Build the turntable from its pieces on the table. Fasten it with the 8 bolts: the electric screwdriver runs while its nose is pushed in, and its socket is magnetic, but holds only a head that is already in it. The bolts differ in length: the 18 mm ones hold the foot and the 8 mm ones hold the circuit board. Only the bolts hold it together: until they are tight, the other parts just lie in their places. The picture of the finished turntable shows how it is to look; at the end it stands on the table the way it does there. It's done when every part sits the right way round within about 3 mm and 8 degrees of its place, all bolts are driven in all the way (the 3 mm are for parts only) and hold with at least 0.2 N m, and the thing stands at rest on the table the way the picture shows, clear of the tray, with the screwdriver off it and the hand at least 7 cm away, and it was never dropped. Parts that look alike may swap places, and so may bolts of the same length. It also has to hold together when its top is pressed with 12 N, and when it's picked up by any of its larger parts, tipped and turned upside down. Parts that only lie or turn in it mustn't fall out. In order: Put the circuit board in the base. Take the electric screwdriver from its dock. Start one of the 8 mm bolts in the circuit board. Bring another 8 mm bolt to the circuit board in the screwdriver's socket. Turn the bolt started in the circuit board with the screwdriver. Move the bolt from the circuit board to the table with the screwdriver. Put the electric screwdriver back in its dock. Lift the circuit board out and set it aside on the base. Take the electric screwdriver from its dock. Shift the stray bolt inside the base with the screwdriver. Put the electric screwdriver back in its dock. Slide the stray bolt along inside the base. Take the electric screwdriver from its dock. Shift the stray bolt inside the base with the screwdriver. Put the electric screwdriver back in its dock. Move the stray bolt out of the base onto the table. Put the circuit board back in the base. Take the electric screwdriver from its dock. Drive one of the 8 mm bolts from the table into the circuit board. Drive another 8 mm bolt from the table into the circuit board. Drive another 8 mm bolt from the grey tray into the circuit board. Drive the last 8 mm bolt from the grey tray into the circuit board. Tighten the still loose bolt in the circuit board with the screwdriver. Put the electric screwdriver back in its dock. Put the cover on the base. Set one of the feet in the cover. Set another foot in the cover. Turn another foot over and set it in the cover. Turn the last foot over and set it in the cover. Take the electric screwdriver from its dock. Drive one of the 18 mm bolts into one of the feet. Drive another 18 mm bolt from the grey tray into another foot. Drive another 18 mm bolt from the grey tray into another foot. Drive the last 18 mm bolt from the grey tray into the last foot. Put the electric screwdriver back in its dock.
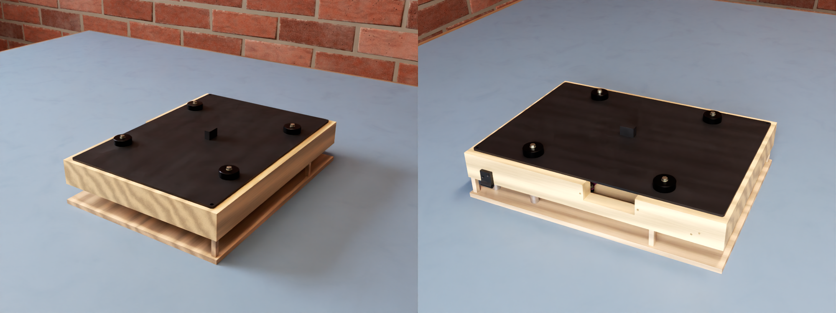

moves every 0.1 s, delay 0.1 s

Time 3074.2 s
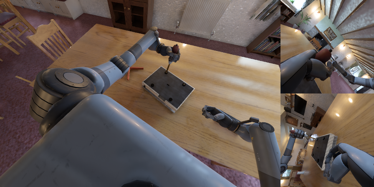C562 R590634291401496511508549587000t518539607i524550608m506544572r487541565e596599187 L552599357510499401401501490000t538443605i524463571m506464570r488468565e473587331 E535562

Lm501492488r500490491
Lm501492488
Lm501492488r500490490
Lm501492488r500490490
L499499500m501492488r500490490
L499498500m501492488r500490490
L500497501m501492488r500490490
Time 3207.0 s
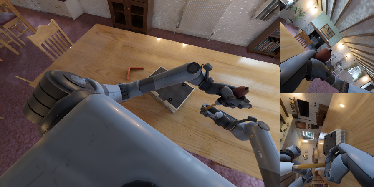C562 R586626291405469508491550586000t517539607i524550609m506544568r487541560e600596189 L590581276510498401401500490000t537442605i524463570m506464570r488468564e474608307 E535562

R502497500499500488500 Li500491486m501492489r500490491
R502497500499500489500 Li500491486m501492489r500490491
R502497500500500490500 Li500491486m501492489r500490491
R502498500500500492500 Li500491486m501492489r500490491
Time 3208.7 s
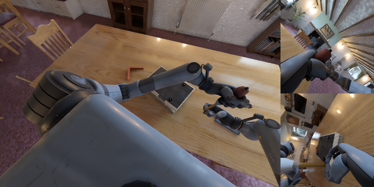C562 R587626291401491508502552586000t518538607i524550609m506544567r487541560e605589186 L590581276510499401401501490000t537442605i524463570m506464570r488468564e475608307 E535562

Rm500499503r500500502 Li500491486m501492488r500490490
R499501500m500500503 Li500491486m501492489r500490490
Rr500499502 Li500491486m501492489r500490491
R499503499m500500502 Li500491486m501492489r500490491
R500505499r500500502 Li500491486m501492489r500490491
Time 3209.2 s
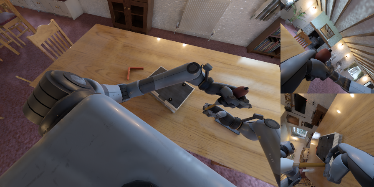C562 R587626291401491508502552586000t518538607i524550609m506544571r487541563e605589186 L590581276510498401401501490000t537442605i524463570m506464570r488468564e474608307 E535562

R500507499 Li500491486m501492489r500490491
R500509500i500499500m500500501r500500501 Li500491486m501492489r500490491
R500510500 Li500491486m501492489r500490491
R501510500 Li500491486m501492489r500490491
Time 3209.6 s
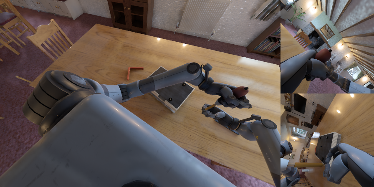C562 R587630291401491508502552586000t518538607i524550609m506544572r487541564e604591187 L590581276510498401401501490000t537442605i524463570m506464570r488468564e475608307 E535562

R502510500t499501500 Li500491486m501492489r500490491
R503508500 Li500491486m501492489r500490491
R507505499 Li500491486m501492489r500490491
R507502499 Li500491486m501492489r500490491
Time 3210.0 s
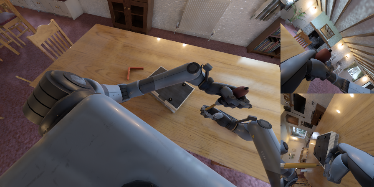C562 R589634291401491508502552586000t517539607i524550609m506544572r487541564e603592189 L590581276510498401401501490000t537442605i524463570m506464570r488468564e475608307 E535562

Li500491486m501492489r500490491
R500500500 Li500491486m501492489r500490491
Li500491486m501492489r500490491
Li500491486m501492489r500490490
Rr500500501 Li500491486m501492488r500490490
Li500491486m501492488r500490490
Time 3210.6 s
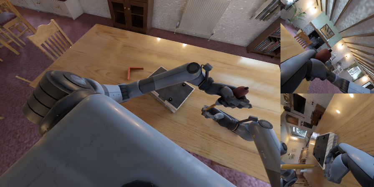C562 R590634291401491508502552586000t517539607i524550609m506544572r487541565e603592189 L590581276510498401401501490000t537442605i524463570m506464570r488468564e474608307 E535562

Li500491486m501492489r500490491
Li500491486m501492489r500490491
Li500491486m501492489r500490491
Li500491486m501492489r500490491
Li500491486m501492489r500490491
Li500491486m501492489r500490491
Li500491486m501492489r500490491
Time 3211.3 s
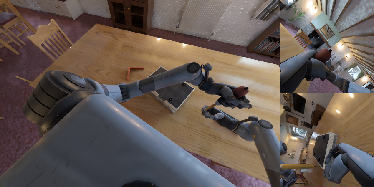C562 R590634291401491508503552586000t517539607i524550609m506544572r487541565e603592189 L590581276510498401401501490000t537442605i524463570m506464570r488468564e474608307 E535562

Li500491486m501492489r500490491
Li500491486m501492489r500490491
Li500491486m501492489r500490491
Li500491486m501492489r500490491
Li500491486m501492489r500490491
Li500491486m501492489r500490491
Li500491486m501492489r500490491
Li500491486m501492489r500490491
Li500491486m501492489r500490491
Li500491486m501492489r500490490
Li500491486m501492489r500490490
Li500491486m501492489r500490491
Li500491486m501492489r500490491
Li500491486m501492489r500490491
Li500491486m501492489r500490491
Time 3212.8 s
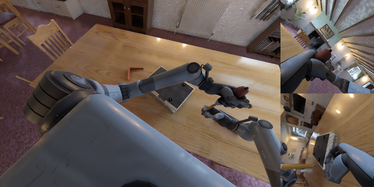C562 R590634291401491508503552586000t517539607i524550609m506544572r487541565e603592189 L590581276510498401401501490000t537442605i524463570m506464570r488468564e475608307 E535562

Li500491486m501492489r500490491
L496499502i500491486m501492488r500490491
L492499506i500491486m501492488r500490491
L484500513i500491486m501492489r500490491
L475501520i500491486m501492489r500490491
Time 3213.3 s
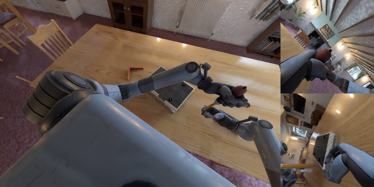C562 R590634291401491508502552586000t517539607i524550609m506544572r487541565e603592189 L587581278510498401401501490000t537442605i524463570m506464570r488468564e471609307 E535562

L469501525i500491486m501492489r500490490
L466500527i500491486m501492489r500490490
L464501529i500491486m501492489r500490490
L463501530i500491486m501492489r500490491
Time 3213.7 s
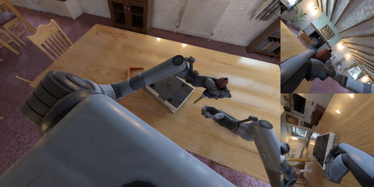C562 R590634291401491508503552586000t517539607i524550609m506544572r487541565e603592189 L573581289511498401401501489000t537442605i524463570m506464570r488468564e459609308 E535562

L462501529i500491486m501492489r500490491
L461502528i500491486m501492489r500490491
L460503527i500491486m501492489r500490491
L461502527i500491486m501492489r500490491
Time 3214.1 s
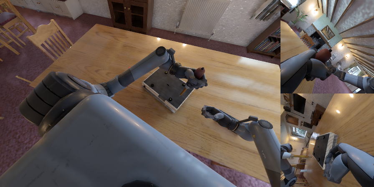C562 R590634291401491508503552586000t517539607i524550609m506544572r487541565e603592189 L557582301511498401401501489000t537442605i524463570m506464570r488468564e447609308 E535562

L462502528i500491486m501492489r500490491
L463502530i500491486m501492489r500490491
L463502530i500491486m501492489r500490491
L464502529i500491486m501492489r500490491
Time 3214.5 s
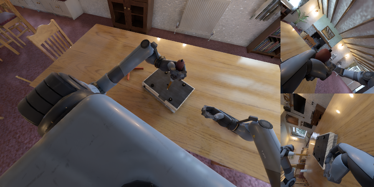C562 R590634291401491508503552586000t517539607i524550609m506544572r487541565e603592189 L540584314511498401401501489000t537442605i524463570m506464570r488468564e438606308 E535562

L465503528i500491486m501492489r500490491
L468504525i500491486m501492489r500490491
L475507520i500491486m501492489r500490491
L485512513i500491486m501492489r500490491
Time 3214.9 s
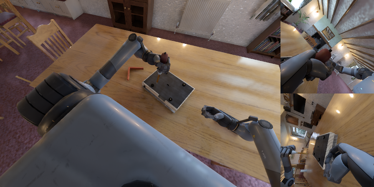C562 R590634291401491508503552586000t517539607i524550609m506544572r487541565e604592189 L525586326511498401401501489000t537442605i524463570m506464570r488468564e433604308 E535562

L492515507i500491486m501492489r500490491
L497517502i500491486m501492489r500490491
L500515500i500491486m501492489r500490491
L501511499i500491486m501492489r500490491
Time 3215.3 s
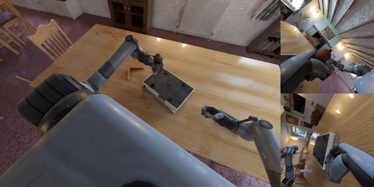C562 R590634291401491508503552586000t517539607i524550609m506544572r487541565e603592189 L522592328510498401401501490000t537442605i524463570m506464570r488468564e433605308 E535562

L501505499i500491486m501492489r500490491
Li500491486m501492489r500490491
L500500500i500491486m501492489r500490491
Li500491486m501492489r500490491
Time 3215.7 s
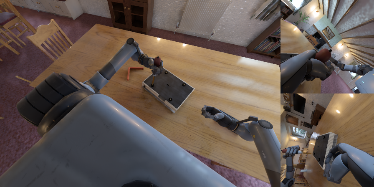C562 R590634291401491508503552586000t517539607i524550609m506544572r487541565e603592189 L523595328510498401401501490000t537442605i524463570m506464570r488468564e434605307 E535562

Li500491486m501492489r500490491
Li500491486m501492489r500490491
Li500491486m501492489r500490491
Li500491486m501492489r500490491
Li500491486m501492489r500490491
Li500491486m501492489r500490491
Li500491486m501492489r500490491
Li500491486m501492489r500490491
Li500491486m501492489r500490491
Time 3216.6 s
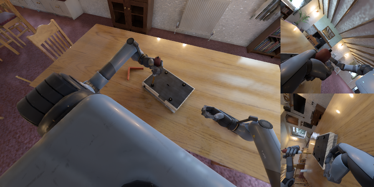C562 R590634291401491508503552586000t517539607i524550609m506544572r487541565e603592189 L523595328510498401401501490000t537442605i524463570m506464570r488468564e434605307 E535562

Li500491486m501492489r500490491
Li500491486m501492489r500490491
Li500491486m501492489r500490491
Li500491486m501492489r500490491
Li500491486m501492489r500490491
Li500491486m501492489r500490491
